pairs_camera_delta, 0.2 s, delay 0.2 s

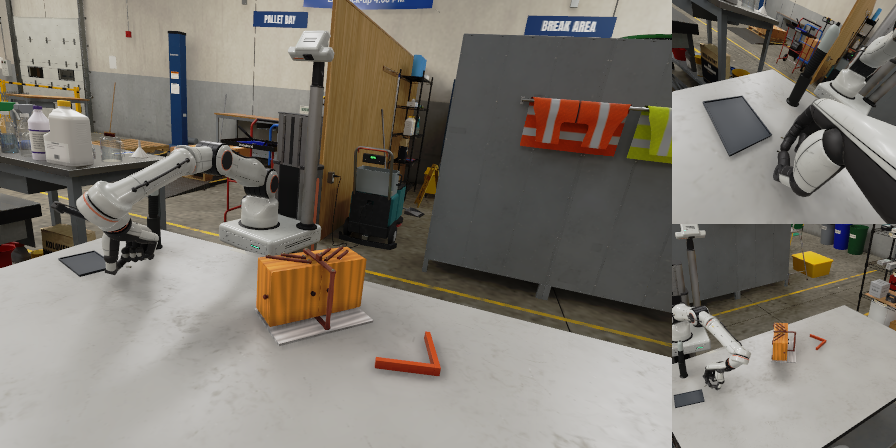R -597 125 1051, -32 87 37, 8 -37 93, 0, tips 24 55 154, 26 77 157, 9 62 101, -14 58 89, -30 56 81. Base. Camera 503, 10 -95 -30

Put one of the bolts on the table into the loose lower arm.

position x=+45 y=-19 z=-16 rotation rx=-3.9 ry=+3.2 rz=-0.4 thumb thumb_x=+0 thumb_y=+1 thumb_z=-1 index index_x=+0 index_y=-1 index_z=-1 middle middle_x=+0 middle_y=+0 middle_z=+0 ring ring_x=+0 ring_y=-1 ring_z=+1 little little_x=+0 little_y=+0 little_z=+1 | base forward=+0 left=+0 turn_left=+0.0
